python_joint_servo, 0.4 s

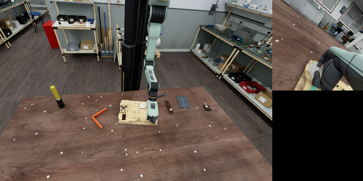R joints 44 -3 102 -2 -61 4, 440 -325 783, 2 -1 -100, 68 -73 2, 5, tips 22 37 129, 24 70 131, 8 53 79, -14 50 70. Torso joints 686. Base. Camera 687 -853 1592, -47 56 -68, 71 70 9
arm.servo_j([0.759, -0.055, 1.789, -0.042, -1.072, 0.075])
arm.gripper.move(0.005)
arm.move_thumb(0.022, 0.037, 0.129)
arm.move_index(0.024, 0.070, 0.131)
arm.move_middle(0.008, 0.053, 0.079)
arm.move_ring(-0.014, 0.050, 0.070)
torso.move(0.686)
base.move(0.000, 0.000, 0.000)

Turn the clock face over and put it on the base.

arm.servo_j([0.757, -0.050, 1.783, -0.044, -1.071, 0.077])
arm.gripper.move(0.001)
arm.move_thumb(0.023, 0.040, 0.128)
arm.move_index(0.024, 0.068, 0.130)
arm.move_middle(0.008, 0.053, 0.080)
arm.move_ring(-0.014, 0.050, 0.071)
